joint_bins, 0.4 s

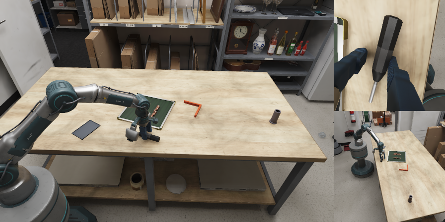R joints 58 45 76 -1 57 -127, 382 -562 22, -2 -2 -100, -94 34 1, 50. Torso joints 11. Base. Camera -473 -708 926, 77 2 -63, 3 -100 1

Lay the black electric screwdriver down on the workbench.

128 115 115 128 154 127 139 128 128 128 128
